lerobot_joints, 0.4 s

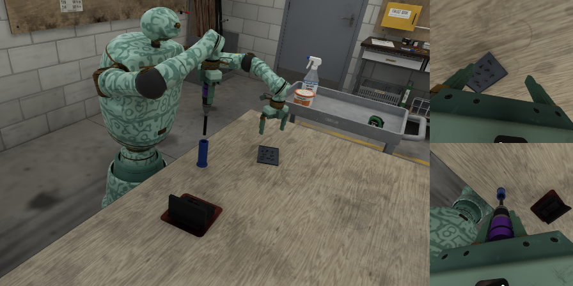R joints 120 21 -75 105 161 -134 79, 427 -52 305, 0 -1 -100, 86 -51 0, 35. L joints 103 44 -95 84 122 -103 42, 590 280 94, 0 0 -100, 50 87 0, 110. Torso joints 217. Base. Camera 1035 -1031 784, -43 75 -50, 84 53 9
{"right_j1.pos": 120.3, "right_j2.pos": 21.0, "right_j3.pos": -75.1, "right_j4.pos": 104.6, "right_j5.pos": 160.7, "right_j6.pos": -134.2, "right_j7.pos": 78.7, "right_grip.pos": 32, "left_j1.pos": 103.1, "left_j2.pos": 44.0, "left_j3.pos": -94.6, "left_j4.pos": 83.7, "left_j5.pos": 121.9, "left_j6.pos": -102.5, "left_j7.pos": 41.6, "left_grip.pos": 100, "t1.pos": 216.9, "forward.pos": 0.0, "left.pos": 0.0, "turn_left.pos": 0.0}

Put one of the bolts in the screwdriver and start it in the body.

{"right_j1.pos": 120.7, "right_j2.pos": 20.3, "right_j3.pos": -75.3, "right_j4.pos": 104.1, "right_j5.pos": 160.8, "right_j6.pos": -134.2, "right_j7.pos": 78.9, "right_grip.pos": 23, "left_j1.pos": 102.9, "left_j2.pos": 44.5, "left_j3.pos": -94.4, "left_j4.pos": 83.9, "left_j5.pos": 121.8, "left_j6.pos": -102.3, "left_j7.pos": 41.1, "left_grip.pos": 100, "t1.pos": 217.0, "forward.pos": 4.2, "left.pos": -55.8, "turn_left.pos": 0.0}
